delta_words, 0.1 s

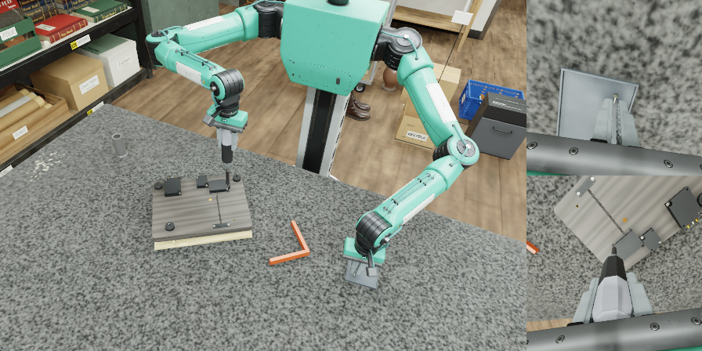R -68 728 887, 0 100 0, -95 0 32, 32. L 338 967 609, 1 100 3, -97 0 25, 7. Base. Camera 1751, 4 69 72, 100 -6 0

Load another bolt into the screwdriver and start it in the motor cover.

R up 1 close 10 L down 5 away 1 cw 1 open 2 B500500500
